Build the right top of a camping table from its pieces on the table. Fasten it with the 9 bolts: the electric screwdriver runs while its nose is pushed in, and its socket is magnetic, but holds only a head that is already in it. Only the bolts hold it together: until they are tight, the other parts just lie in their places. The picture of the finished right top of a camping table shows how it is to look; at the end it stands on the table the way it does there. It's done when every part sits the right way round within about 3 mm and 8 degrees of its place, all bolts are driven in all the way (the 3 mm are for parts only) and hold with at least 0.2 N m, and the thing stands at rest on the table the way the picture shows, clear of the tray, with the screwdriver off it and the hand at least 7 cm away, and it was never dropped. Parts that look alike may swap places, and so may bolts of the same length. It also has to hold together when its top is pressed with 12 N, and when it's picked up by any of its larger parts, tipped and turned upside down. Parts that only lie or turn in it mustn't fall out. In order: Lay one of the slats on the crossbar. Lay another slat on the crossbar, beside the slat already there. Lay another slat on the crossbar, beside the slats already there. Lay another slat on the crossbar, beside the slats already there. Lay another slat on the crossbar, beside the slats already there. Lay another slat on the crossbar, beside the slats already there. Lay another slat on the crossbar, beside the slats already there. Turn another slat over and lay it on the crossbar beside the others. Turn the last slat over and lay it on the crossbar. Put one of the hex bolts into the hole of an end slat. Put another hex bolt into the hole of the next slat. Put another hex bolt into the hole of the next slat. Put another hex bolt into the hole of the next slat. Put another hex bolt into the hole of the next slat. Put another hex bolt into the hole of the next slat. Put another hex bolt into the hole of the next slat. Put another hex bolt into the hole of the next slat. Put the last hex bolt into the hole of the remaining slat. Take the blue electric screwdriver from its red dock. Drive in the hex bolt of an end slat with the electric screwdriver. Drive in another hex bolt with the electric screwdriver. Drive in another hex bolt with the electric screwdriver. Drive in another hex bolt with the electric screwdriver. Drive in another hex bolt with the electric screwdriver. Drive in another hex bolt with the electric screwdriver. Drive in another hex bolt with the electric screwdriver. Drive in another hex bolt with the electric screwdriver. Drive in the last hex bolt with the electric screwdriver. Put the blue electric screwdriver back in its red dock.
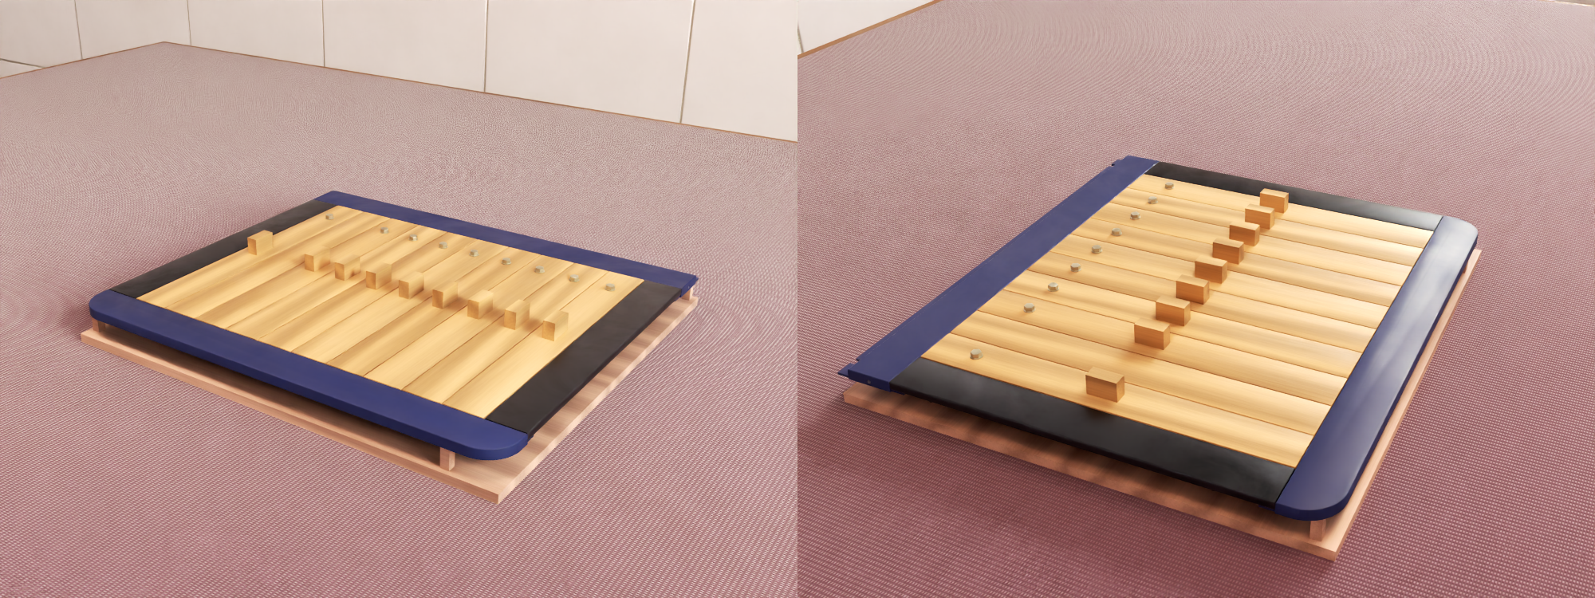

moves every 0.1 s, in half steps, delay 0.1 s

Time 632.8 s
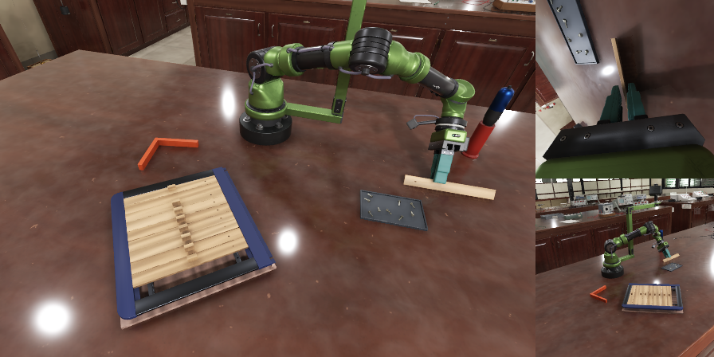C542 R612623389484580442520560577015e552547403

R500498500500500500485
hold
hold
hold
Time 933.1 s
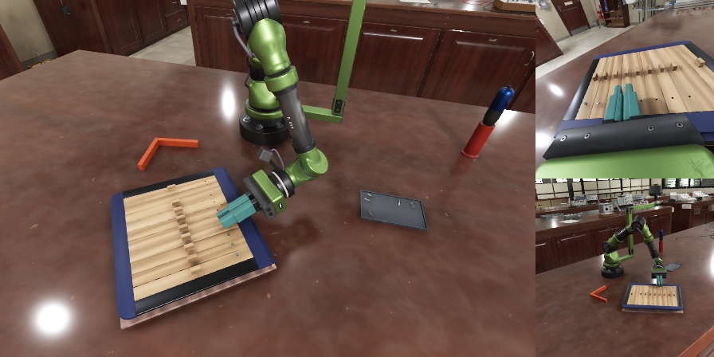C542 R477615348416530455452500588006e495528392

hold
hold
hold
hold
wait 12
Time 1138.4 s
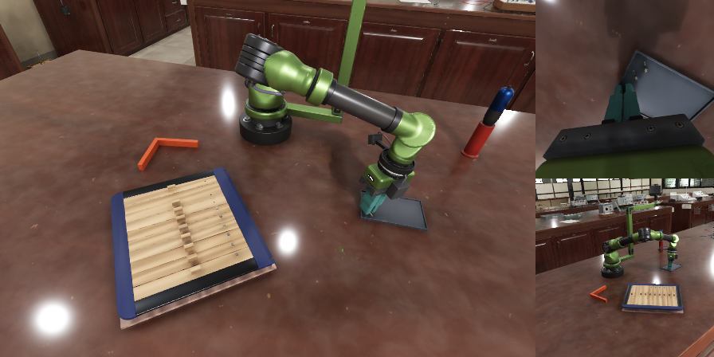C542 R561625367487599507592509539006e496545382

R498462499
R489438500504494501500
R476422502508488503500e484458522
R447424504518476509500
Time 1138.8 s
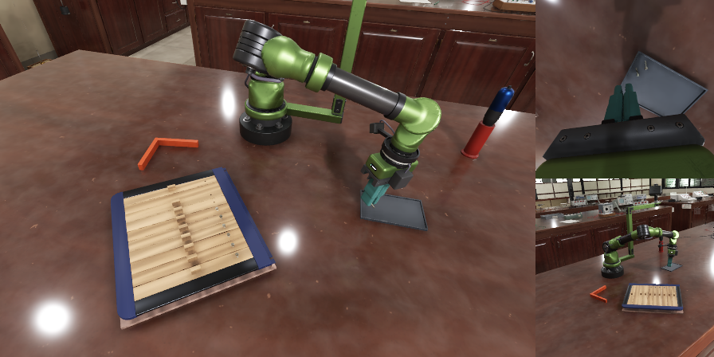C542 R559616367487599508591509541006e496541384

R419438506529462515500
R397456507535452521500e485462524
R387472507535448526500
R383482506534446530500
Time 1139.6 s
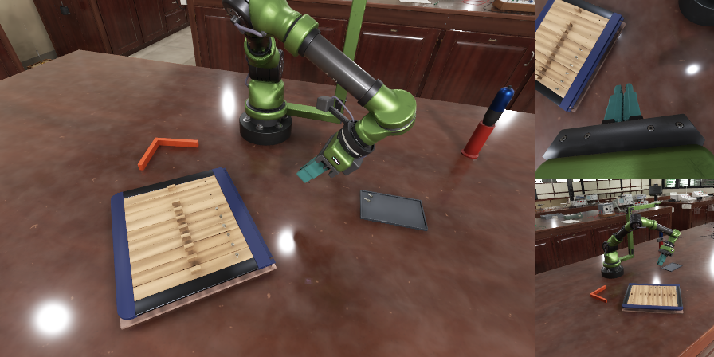C542 R517601369442578523542504591006e492525395

R382496495516446544500
R384498491511446545500
R388498491505446544500
R391502490499446544500e495488513
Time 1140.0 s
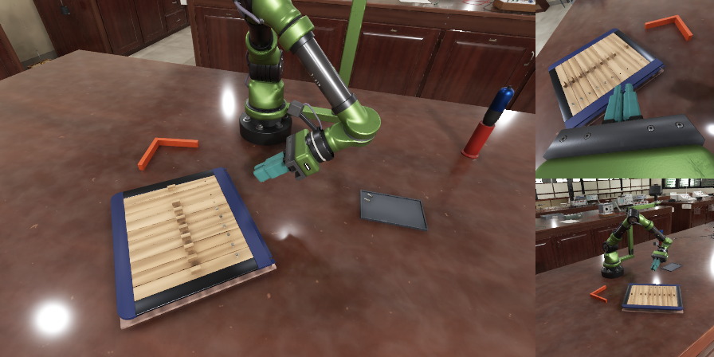C542 R493600368416554503504501600006e494519400

R393508490496448545500
R412528491494456538500
R437546492494464528500
R463552495496478516500
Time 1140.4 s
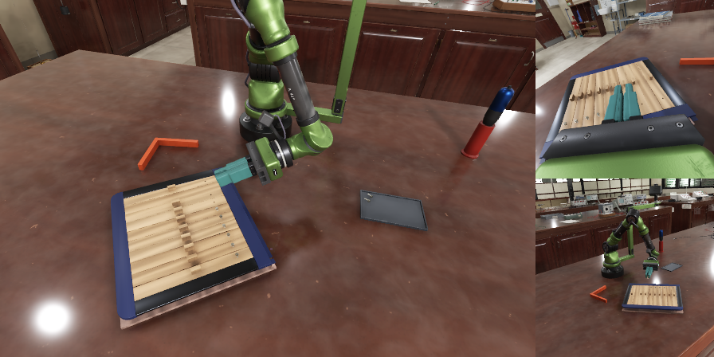C542 R472604366408527471470500595006e493518400

R485548499e499544463
R496534500
R498522499
R500512500
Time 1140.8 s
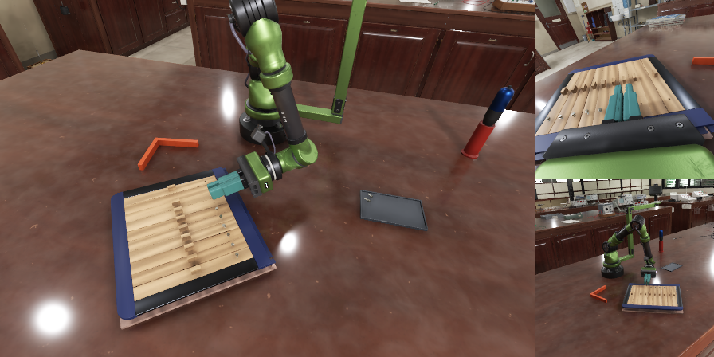C542 R469612366409522465464499593006e493527393

R502508501
hold
hold
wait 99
R500500500499500502500
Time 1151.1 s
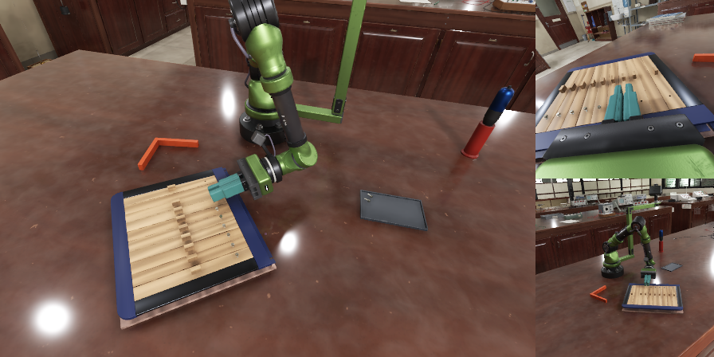C542 R469614366409522465464499593006e494528392

R503502499499500504500
hold
R502504501
R499504502
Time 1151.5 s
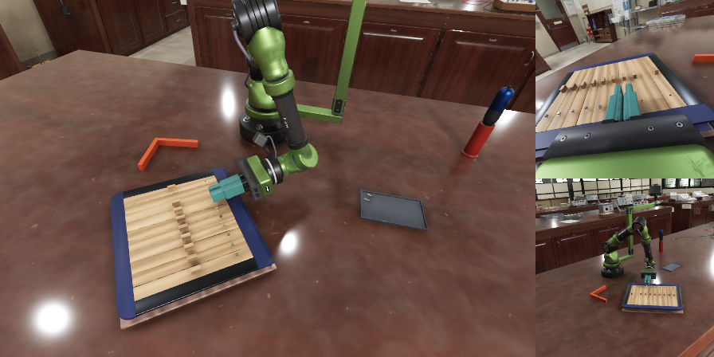C542 R469614366409521465464499593006e495529391

R500504500
R498504499
R498504499
R500504500
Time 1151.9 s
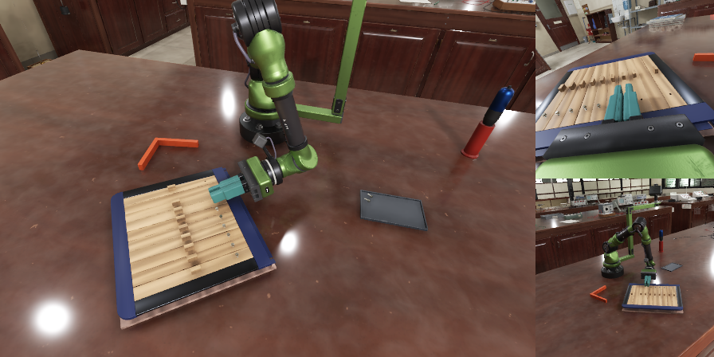C542 R469615366409521465464499593006e495530390

R500504500
hold
R500502500
hold
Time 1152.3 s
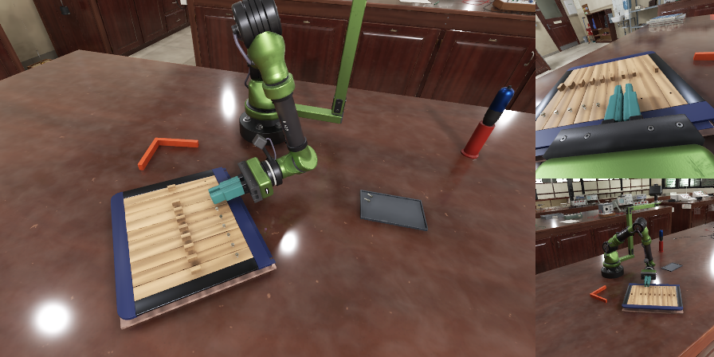C542 R469616366409521465464499593006e495531390

hold
hold
hold
hold
hold
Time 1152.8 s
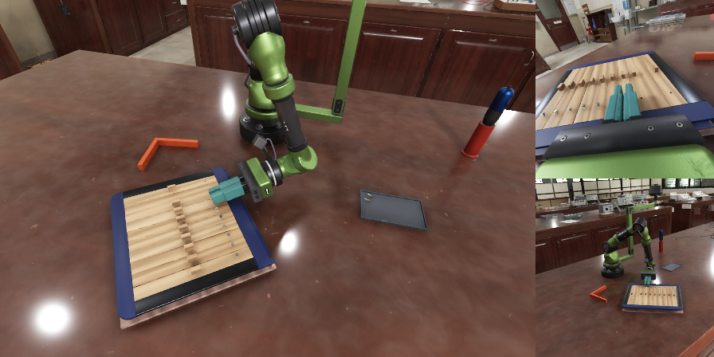C542 R469616366409521465464499593006e495531390

hold
hold
hold
hold
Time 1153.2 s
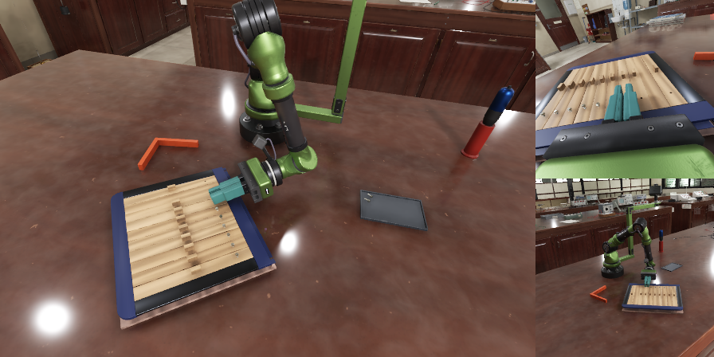C542 R469616366409521465464499593006e495531390

hold
hold
hold
hold
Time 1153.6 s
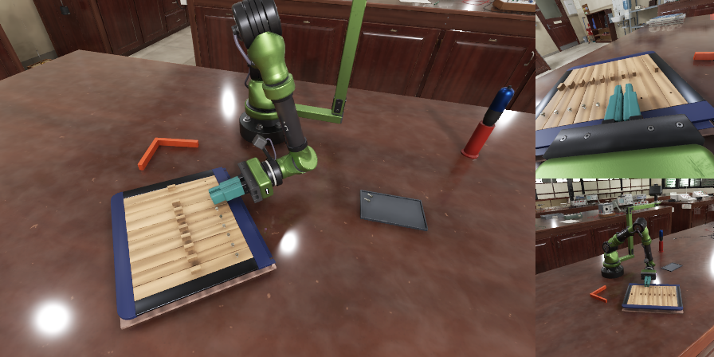C542 R469616366409521465464499593006e495531390

hold
hold
hold
hold
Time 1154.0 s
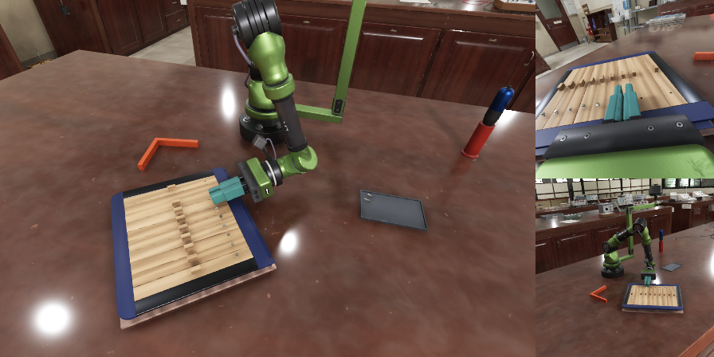C542 R469616366409521465464499593006e495531390

hold
hold
hold
hold
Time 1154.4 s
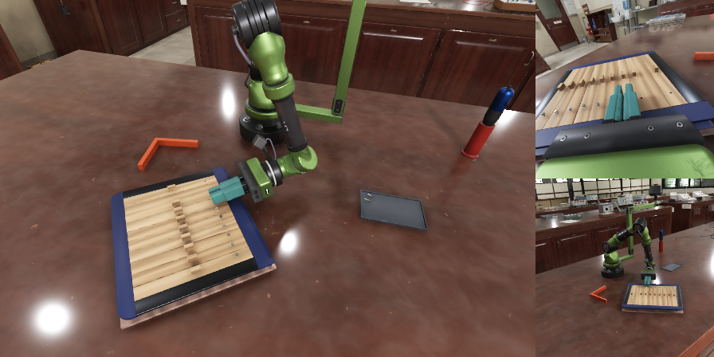C542 R469616366409521465464499593006e495531390

hold
hold
hold
hold
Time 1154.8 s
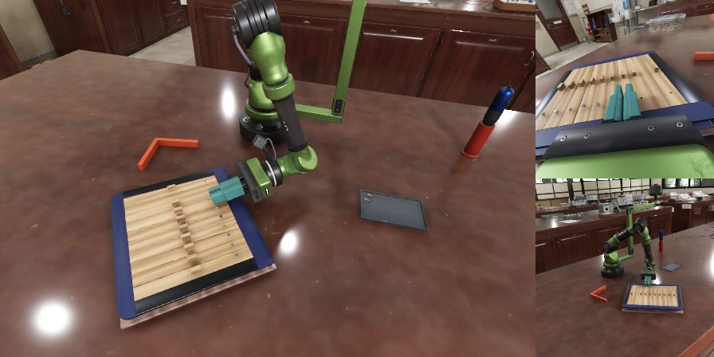C542 R469616366409521465464499593006e495531390

hold
hold
hold
hold
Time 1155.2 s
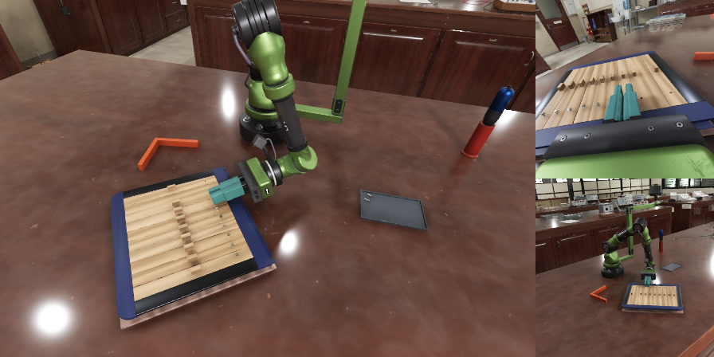C542 R469616366409521465464499593006e495531390

hold
hold
hold
hold
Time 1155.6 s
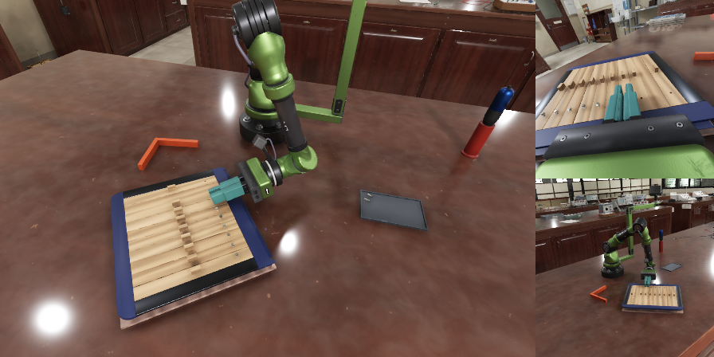C542 R469616366409521465464499593006e495531390

hold
hold
hold
hold
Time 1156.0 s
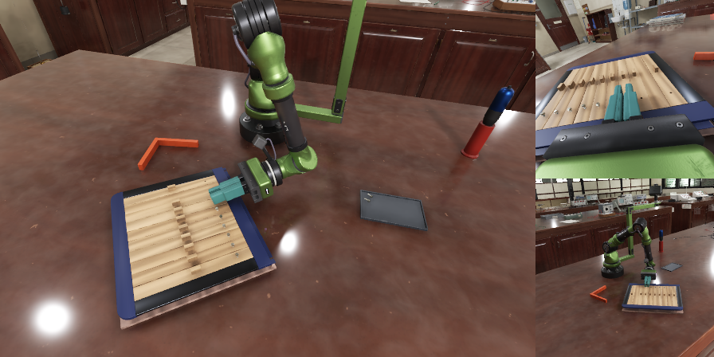C542 R469616366409521465464499593006e495531390

hold
hold
hold
hold
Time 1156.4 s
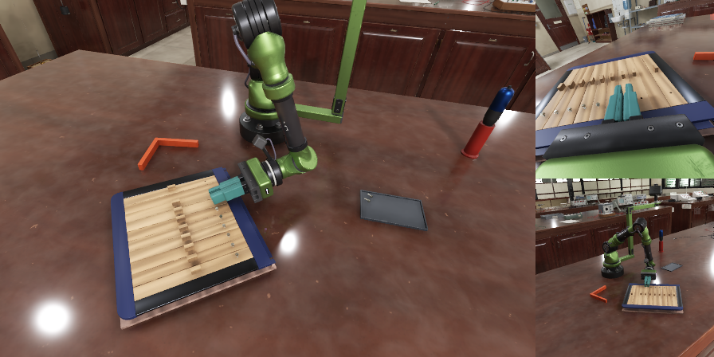C542 R469616366409521465464499593006e495531390

hold
hold
hold
hold
hold
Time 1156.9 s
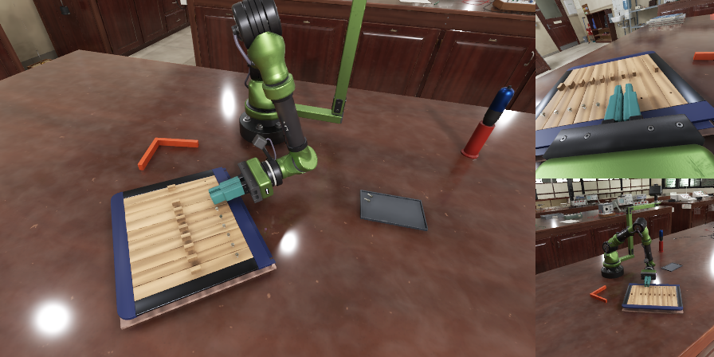C542 R469616366409521465464499593006e495531390

hold
hold
hold
hold
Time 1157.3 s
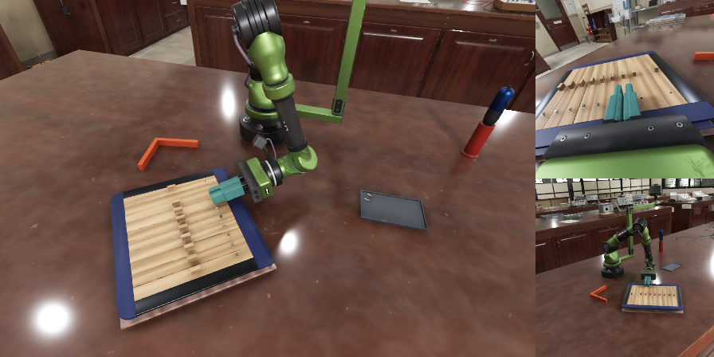C542 R469616366409521465464499593006e495531390

hold
hold
hold
hold
